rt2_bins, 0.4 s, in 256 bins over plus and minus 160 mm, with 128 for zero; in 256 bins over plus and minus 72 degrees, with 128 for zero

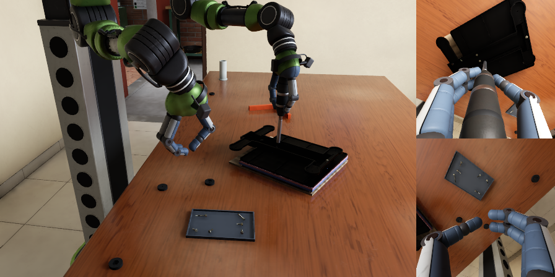R 372 -392 172, -2 -5 -100, -65 -76 5, 9, tips 0 -14 130, 12 13 131, -12 13 131. L 545 -74 180, 0 2 -100, 57 -82 -2, 20, tips 0 19 145, 12 -16 146, -12 -20 146. Base. Camera 600 -1011 511, -25 87 -42, 96 27 -2

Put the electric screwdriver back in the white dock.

0 128 128 128 128 128 128 236 128 128 128 128 128 128 128 128 128 128 128 128 128 128 128 245 128 128 128 128 128 128 128 128 128 128 128 128
